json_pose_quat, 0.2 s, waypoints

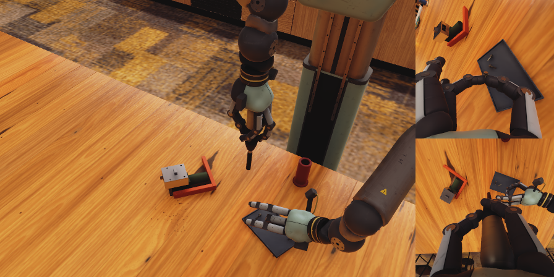R 509 -37 1075, 0 -1 -100, 1 100 -1, 25, tips 0 -10 144, 23 2 146, 0 33 146, -23 0 145. L 533 73 817, -17 -76 -62, -48 62 -62, 0, tips 0 9 129, 23 -77 145, 0 -6 131, -23 -78 145. Base. Camera 1121 245 1679, -61 -39 -69, -54 84 0
{"right": {"position": [0.509, -0.037, 1.075], "rotation": [0.001, -0.004, -1.000, 0.007], "gripper": 0.025, "thumb": [0.000, -0.010, 0.144], "index": [0.023, 0.002, 0.146], "middle": [0.000, 0.033, 0.146], "ring": [-0.023, 0.000, 0.145]}, "left": {"position": [0.533, 0.073, 0.817], "rotation": [0.183, 0.194, -0.880, 0.393], "gripper": 0.000, "thumb": [0.000, 0.009, 0.129], "index": [0.023, -0.077, 0.145], "middle": [0.000, -0.006, 0.131], "ring": [-0.023, -0.078, 0.145]}, "base": [0.000, 0.000, 0.000]}

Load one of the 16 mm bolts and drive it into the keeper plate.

{"right": {"position": [0.524, -0.020, 1.073], "rotation": [-0.001, -0.003, -1.000, 0.005], "gripper": 0.011, "thumb": [0.000, 0.008, 0.135], "middle": [0.000, 0.008, 0.138]}, "left": {"position": [0.534, 0.073, 0.821], "rotation": [0.209, 0.276, -0.821, 0.454], "thumb": [0.000, 0.005, 0.126], "middle": [0.000, 0.002, 0.126]}}
